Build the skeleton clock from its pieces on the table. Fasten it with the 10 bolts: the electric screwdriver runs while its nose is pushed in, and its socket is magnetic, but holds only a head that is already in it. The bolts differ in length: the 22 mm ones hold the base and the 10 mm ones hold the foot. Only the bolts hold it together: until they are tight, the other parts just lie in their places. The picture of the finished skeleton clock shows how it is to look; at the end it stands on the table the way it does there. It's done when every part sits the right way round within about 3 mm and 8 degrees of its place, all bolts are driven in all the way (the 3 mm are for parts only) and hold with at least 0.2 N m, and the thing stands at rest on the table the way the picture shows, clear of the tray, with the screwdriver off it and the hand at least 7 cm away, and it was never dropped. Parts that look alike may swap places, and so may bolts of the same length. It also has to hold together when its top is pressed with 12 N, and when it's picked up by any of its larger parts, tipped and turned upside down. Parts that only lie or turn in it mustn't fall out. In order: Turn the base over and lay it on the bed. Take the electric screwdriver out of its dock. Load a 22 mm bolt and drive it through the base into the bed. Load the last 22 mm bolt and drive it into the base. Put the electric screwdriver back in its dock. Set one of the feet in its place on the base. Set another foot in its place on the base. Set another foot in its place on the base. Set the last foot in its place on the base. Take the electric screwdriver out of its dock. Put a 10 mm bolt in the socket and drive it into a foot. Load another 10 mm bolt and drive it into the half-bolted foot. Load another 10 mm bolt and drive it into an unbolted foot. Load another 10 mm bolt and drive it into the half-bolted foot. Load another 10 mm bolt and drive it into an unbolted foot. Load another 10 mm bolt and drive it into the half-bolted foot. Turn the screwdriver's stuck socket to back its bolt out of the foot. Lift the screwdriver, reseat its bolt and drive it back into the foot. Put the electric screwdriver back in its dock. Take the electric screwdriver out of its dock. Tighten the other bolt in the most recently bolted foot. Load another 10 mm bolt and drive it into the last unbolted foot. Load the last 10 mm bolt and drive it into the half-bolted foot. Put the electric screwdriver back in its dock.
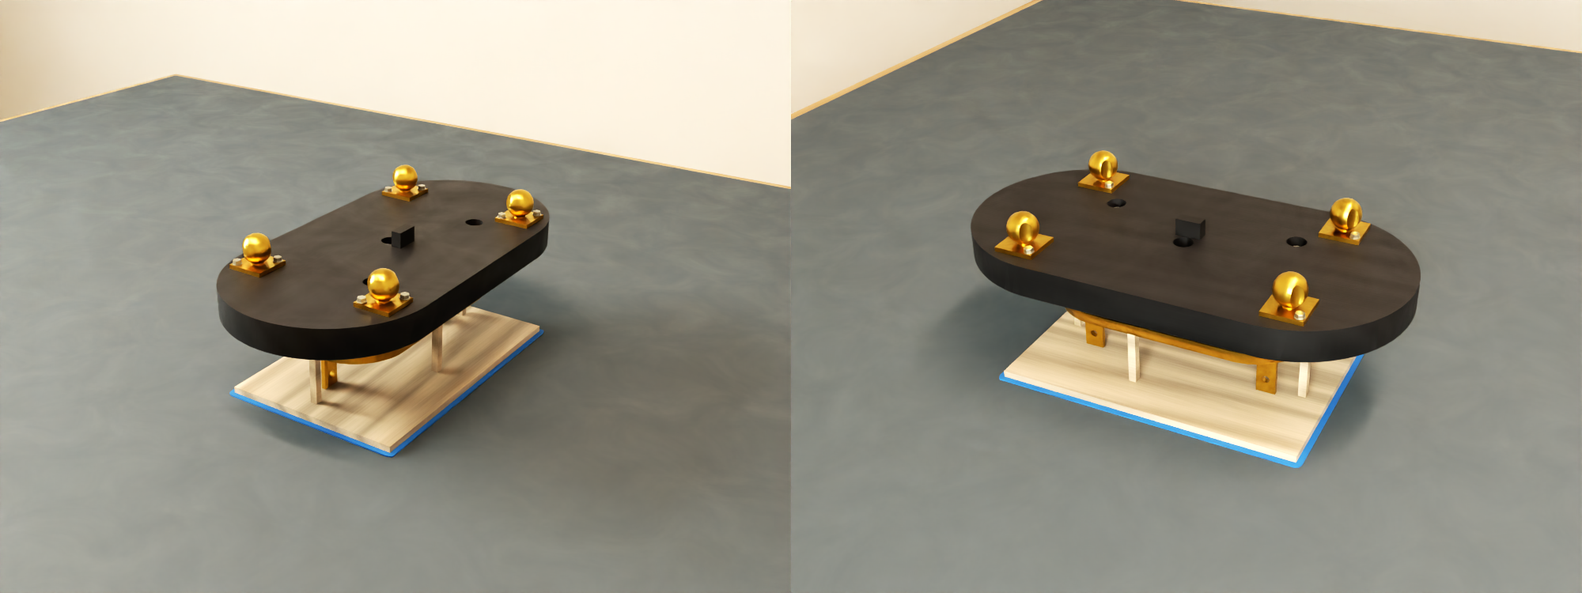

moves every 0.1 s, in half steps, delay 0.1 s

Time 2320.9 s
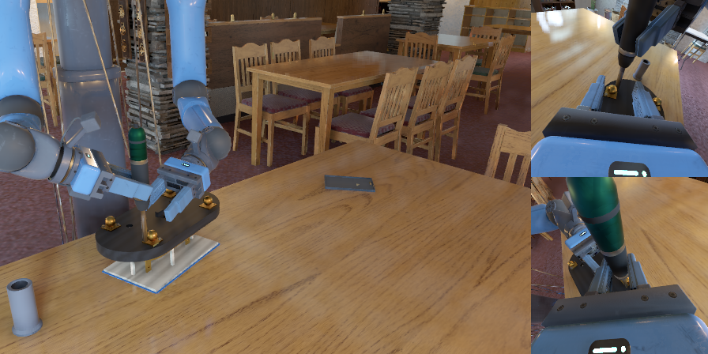C523 R449587452577547543545507411030e374569500 L451601459458531415410492542050e452574584

R503502504499500504500
R501502506498500502500
R501504506496498503500
R501504506
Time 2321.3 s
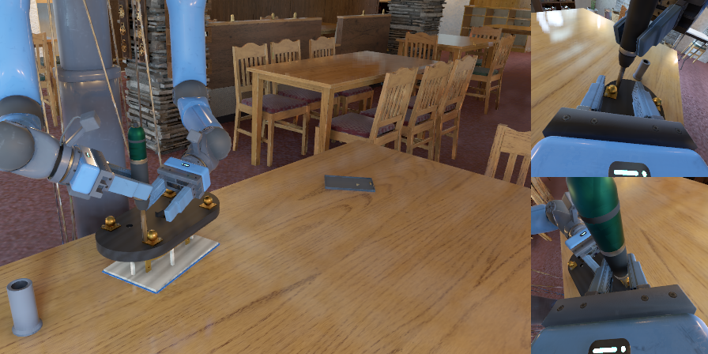C523 R449587452578546542545506411029e374569501 L451601459458531415410492542050e452574584

R501504504498500502500
R499504504498500500500
R501504506496500503500
R501502506496498503500
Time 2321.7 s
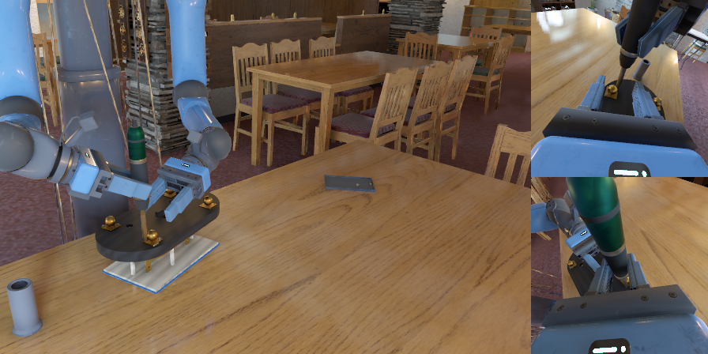C523 R449587453578546542545504411029e373570502 L451602459458531415410491542050e452574584

hold
hold
hold
hold
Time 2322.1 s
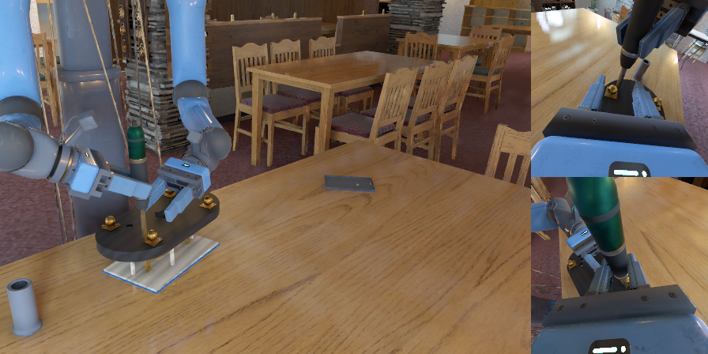C523 R449587453579546541545503411029e373570502 L451602459458531415410492542050e452574584

hold
hold
hold
hold
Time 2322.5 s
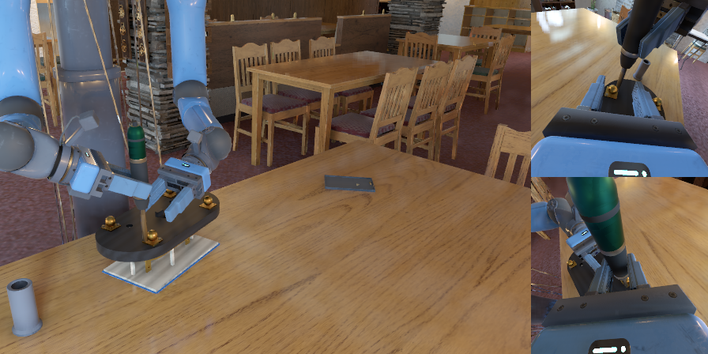C523 R449587453579546542545504411030e373570502 L451602459458531415410491542050e452574584

hold
hold
hold
hold
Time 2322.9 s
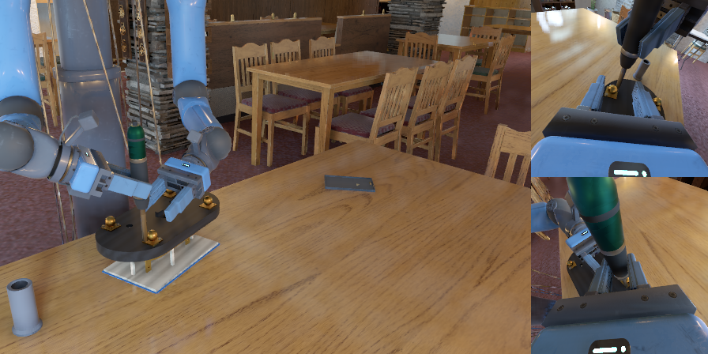C523 R449587453579546541545503411029e373570502 L451602459458531415410491542050e452574584

hold
hold
hold
hold
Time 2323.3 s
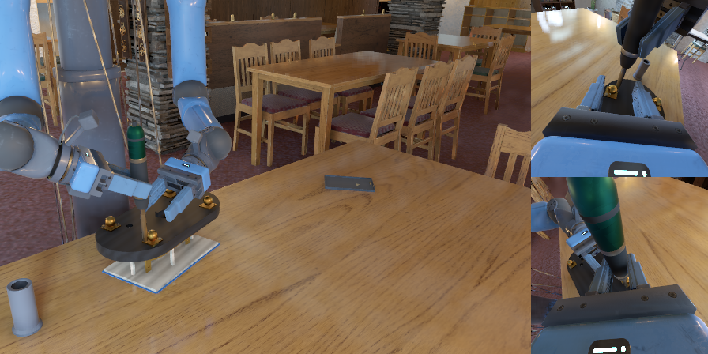C523 R449587453578546542546504411029e373570502 L451602459458531415410491542050e452574584

hold
hold
hold
hold
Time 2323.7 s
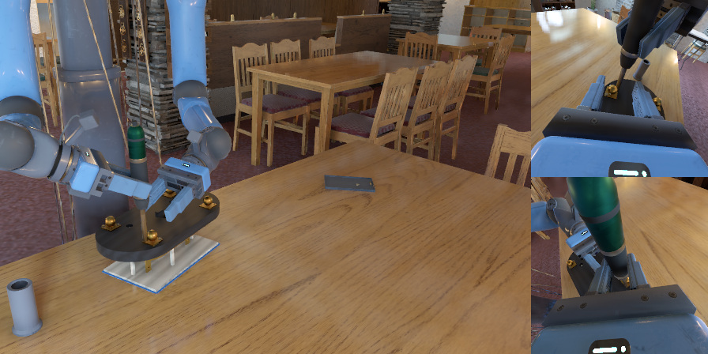C523 R449587453579546541545503411029e373570502 L451602459458531415410491542050e452574584

hold
hold
hold
hold
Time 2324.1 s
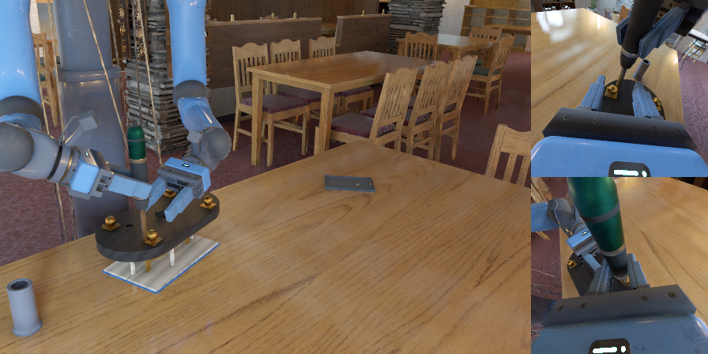C523 R449587453578545542546504411029e373570502 L451602459458531415410491542050e452574584

hold
hold
hold
hold
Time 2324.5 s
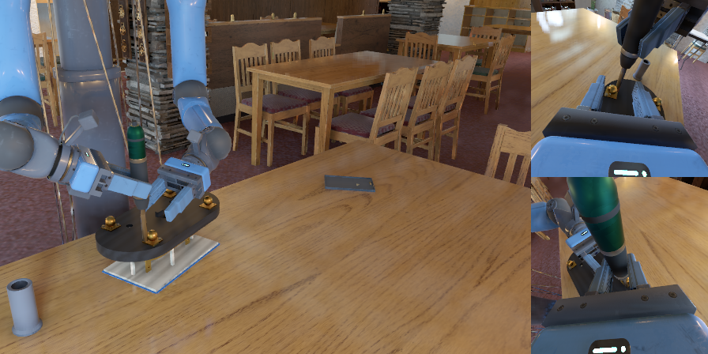C523 R449587453579546541545503411029e373570502 L451601459458531415410492542050e452574584

hold
hold
R502502502
R504504501501500506500
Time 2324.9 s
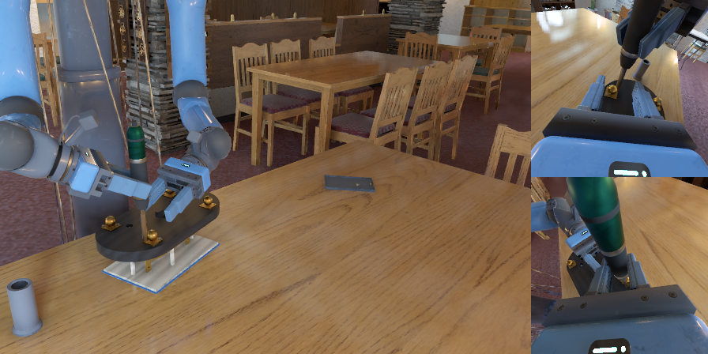C523 R449587453579546541545503411030e373570502 L451602459458531415410492542050e452574584

R504504501501500508500
R502504502501500508500
R502506502
R502506502501500508500
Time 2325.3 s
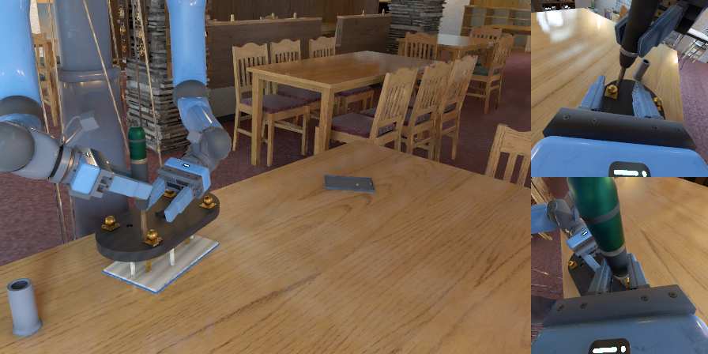C523 R449587453578546543545506411029e373570501 L451602459458531415410491542050e452574584

R504504501
R504506501501500508500
hold
hold
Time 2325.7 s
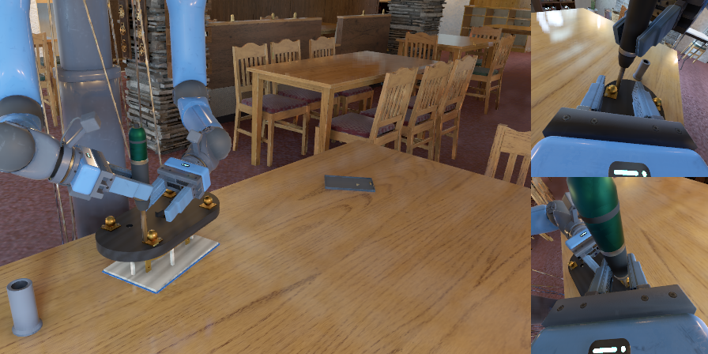C523 R450587452578546543545507411030e374569500 L451602459458531415410492542050e452574584

hold
hold
hold
hold
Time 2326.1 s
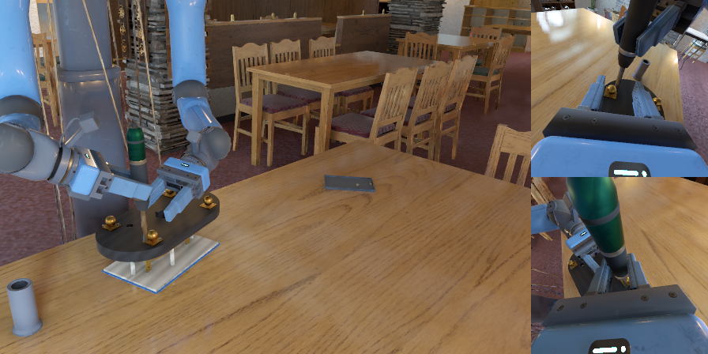C523 R449587452578546543546506411029e374569500 L451601459458531415410492542050e452574584

hold
hold
hold
hold
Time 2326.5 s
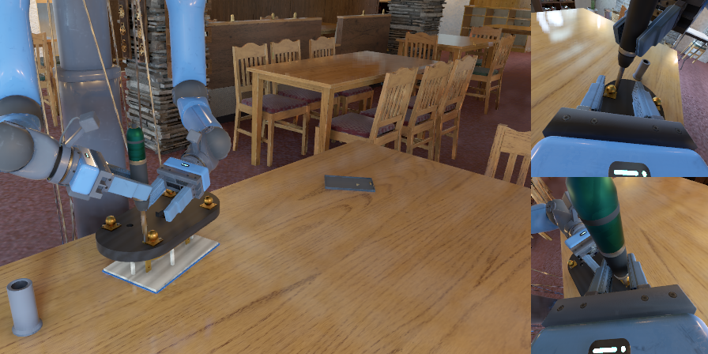C523 R449587452578546543546506411030e374569500 L451601459458531415410492542050e452574584

hold
hold
hold
hold
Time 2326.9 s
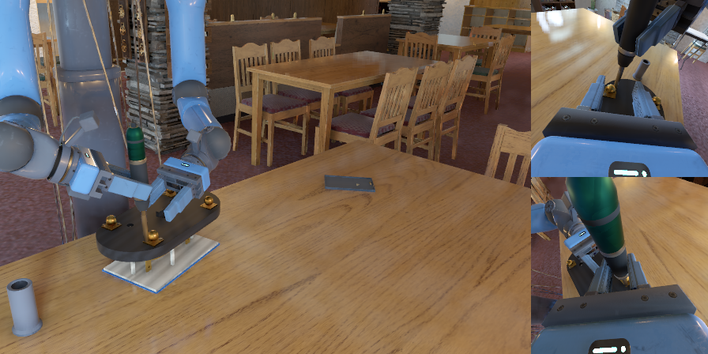C523 R449587452578546542545505411030e374569501 L451601459458531415410492542050e452574584

hold
hold
hold
hold
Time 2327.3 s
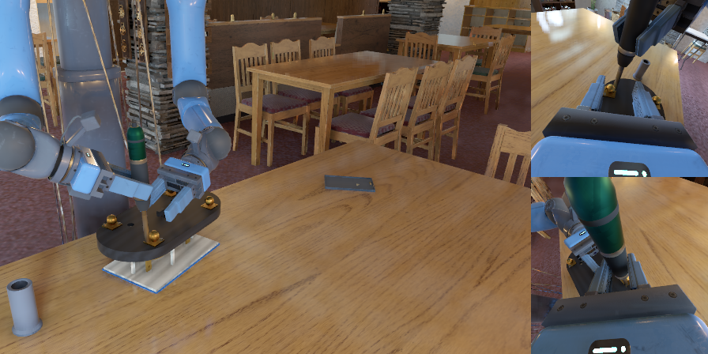C523 R450587452578547542546504411030e374569500 L451601459458531415410492542050e452574584

hold
hold
hold
hold
